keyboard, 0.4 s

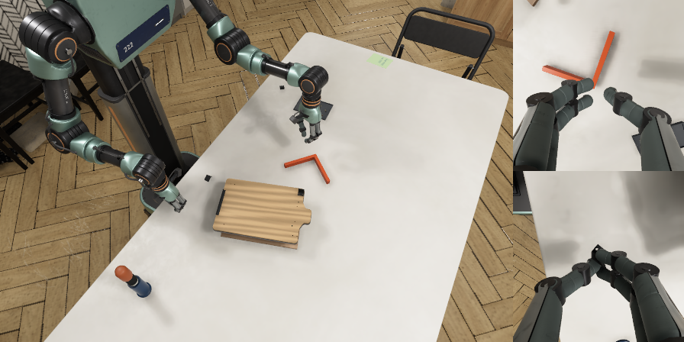R -328 1021 550, 9 100 3, 87 -7 -49, 0, tips 0 -7 145, 12 5 147, -12 4 146. L 131 942 776, -3 100 -9, -57 6 82, 12, tips 0 15 146, 12 -14 146, -12 -14 147. Base. Camera 1088, -4 83 56, 100 5 0

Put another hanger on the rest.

R> d54 r38 s38 q18 j1 L> x1
